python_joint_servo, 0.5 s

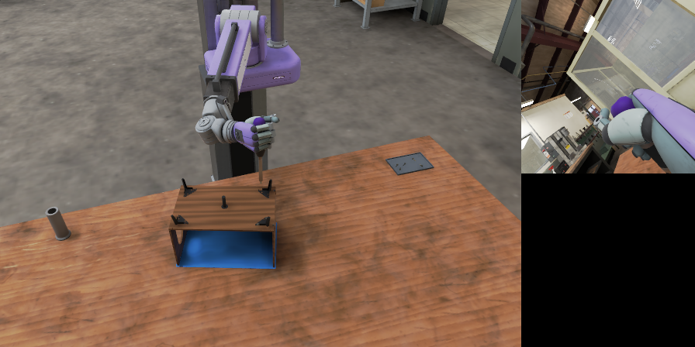R joints 25 79 54 109 -72 -25, 662 -51 398, 17 98 11, 95 -20 26, 0, tips 36 65 102, 19 32 73, 5 29 74, -8 26 69, -20 27 69. Torso joints 695. Base. Camera 1567 -364 1031, -74 20 -64, 29 96 -3
arm.servo_j([0.442, 1.379, 0.054, 1.902, -1.256, -0.436])
arm.gripper.move(0.000)
arm.move_thumb(0.036, 0.065, 0.102)
arm.move_index(0.019, 0.032, 0.073)
arm.move_middle(0.005, 0.029, 0.074)
arm.move_ring(-0.008, 0.026, 0.069)
arm.move_little(-0.020, 0.027, 0.069)
torso.move(0.695)
base.move(0.000, 0.000, 0.000)

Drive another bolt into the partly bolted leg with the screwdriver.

arm.servo_j([0.451, 1.330, 0.049, 1.922, -1.268, -0.497])
arm.move_thumb(0.034, 0.069, 0.100)
arm.move_index(0.020, 0.031, 0.065)
arm.move_middle(0.005, 0.029, 0.072)
arm.move_ring(-0.009, 0.029, 0.053)
arm.move_little(-0.017, 0.027, 0.051)
